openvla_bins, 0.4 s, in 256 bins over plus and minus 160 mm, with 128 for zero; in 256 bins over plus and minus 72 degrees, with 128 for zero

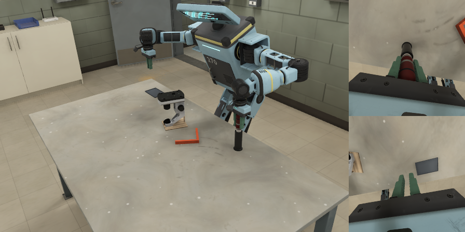R -164 -328 2136, 6 88 48, -55 -37 75, 14. L 327 45 1626, 7 87 49, -54 -38 75, 31. Base. Camera 983, -6 -88 -48

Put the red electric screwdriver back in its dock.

128 128 128 128 128 128 31 128 129 129 128 128 128 130 128 128 128
